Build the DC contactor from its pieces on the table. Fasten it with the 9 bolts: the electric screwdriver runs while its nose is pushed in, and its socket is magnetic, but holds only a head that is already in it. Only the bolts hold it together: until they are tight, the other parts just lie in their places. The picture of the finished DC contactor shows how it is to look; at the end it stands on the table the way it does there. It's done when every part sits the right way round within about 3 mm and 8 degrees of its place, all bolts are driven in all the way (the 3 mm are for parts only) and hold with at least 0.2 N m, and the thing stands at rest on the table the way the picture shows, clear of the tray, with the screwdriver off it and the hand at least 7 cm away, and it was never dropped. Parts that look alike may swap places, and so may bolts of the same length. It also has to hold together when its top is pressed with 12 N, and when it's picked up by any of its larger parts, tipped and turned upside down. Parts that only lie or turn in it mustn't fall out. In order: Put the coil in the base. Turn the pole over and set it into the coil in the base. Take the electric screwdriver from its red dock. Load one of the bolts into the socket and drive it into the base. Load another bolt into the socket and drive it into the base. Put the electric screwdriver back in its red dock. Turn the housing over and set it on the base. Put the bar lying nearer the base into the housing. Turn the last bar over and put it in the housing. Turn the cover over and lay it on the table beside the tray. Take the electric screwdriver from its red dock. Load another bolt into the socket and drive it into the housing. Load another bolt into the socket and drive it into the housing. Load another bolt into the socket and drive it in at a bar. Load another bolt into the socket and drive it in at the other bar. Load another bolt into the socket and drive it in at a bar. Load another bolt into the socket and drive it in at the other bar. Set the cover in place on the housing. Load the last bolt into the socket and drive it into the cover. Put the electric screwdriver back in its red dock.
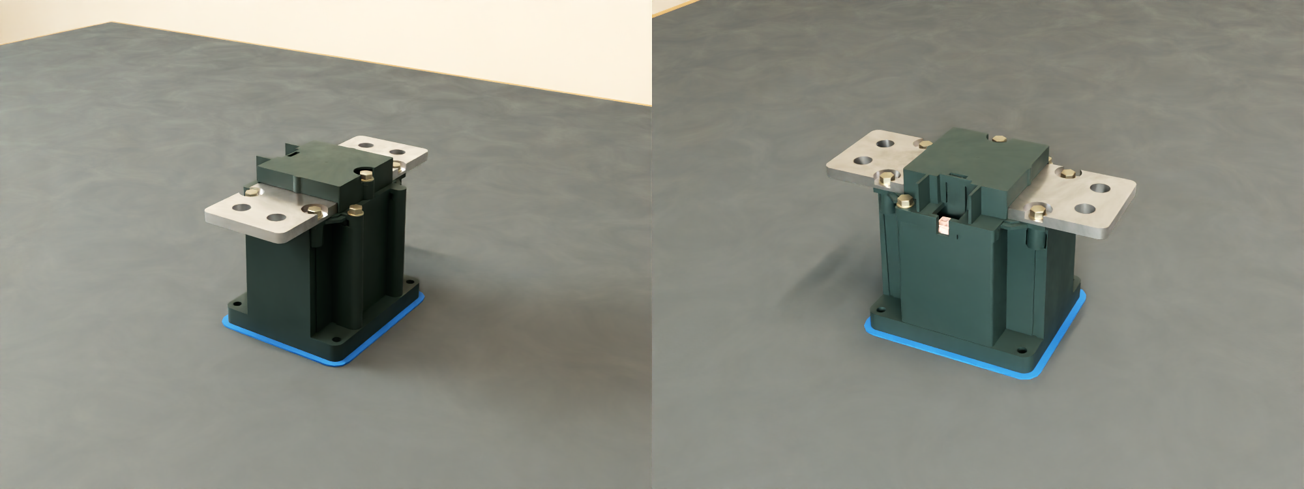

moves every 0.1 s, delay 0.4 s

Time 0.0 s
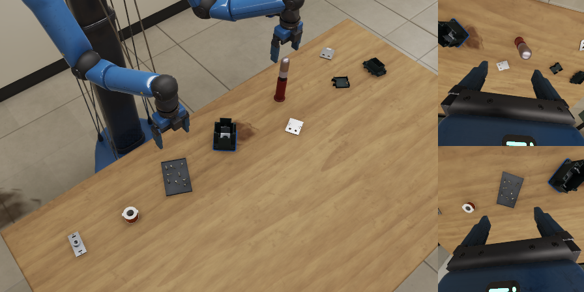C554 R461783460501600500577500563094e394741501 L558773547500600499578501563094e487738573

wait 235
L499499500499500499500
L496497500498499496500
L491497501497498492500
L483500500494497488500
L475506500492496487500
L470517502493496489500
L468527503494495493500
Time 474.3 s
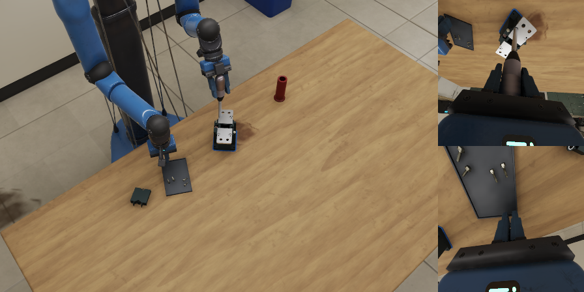C554 R447837474497600509404500471007e393772526 L501787510518588457592501540039e469773603

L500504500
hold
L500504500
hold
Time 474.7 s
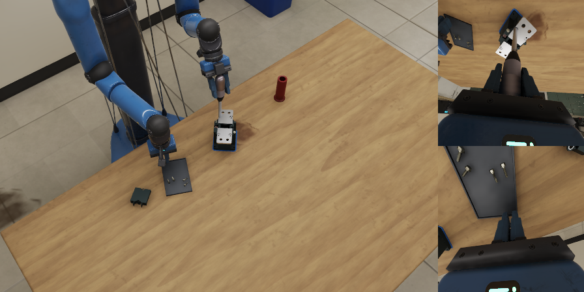C554 R447837474497600509404500471007e393772526 L501788510518588457592501540039e469773603

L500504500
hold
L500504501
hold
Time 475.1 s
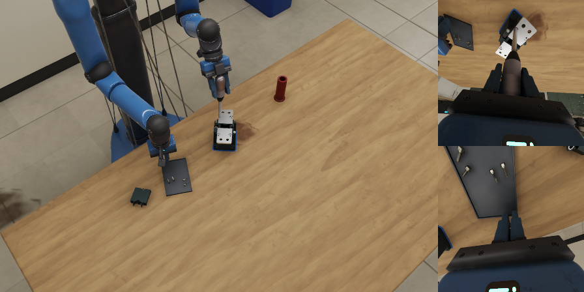C554 R447837474497600509404500471007e393772526 L501788510518588457592501540039e468773603

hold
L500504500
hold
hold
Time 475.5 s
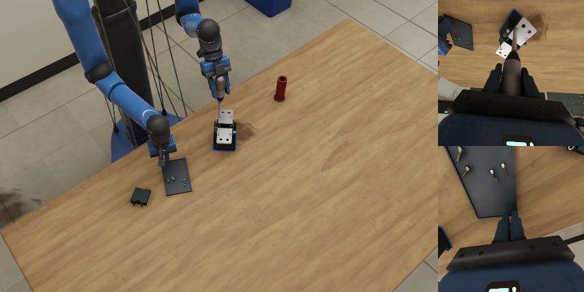C554 R447837474497600509404500471007e393772526 L501788510518588457592501540039e468773603

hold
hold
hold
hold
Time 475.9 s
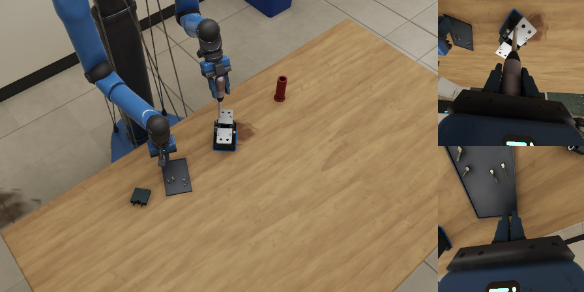C554 R447837474497600509404500471007e393772526 L501788510518588457592501540039e468773603

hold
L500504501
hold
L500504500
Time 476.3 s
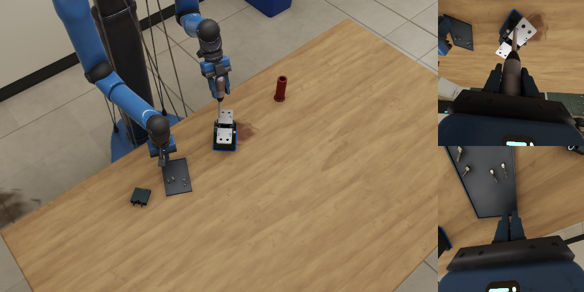C554 R447837474497600509404500471007e393772526 L501788510518588457592501540039e468773603

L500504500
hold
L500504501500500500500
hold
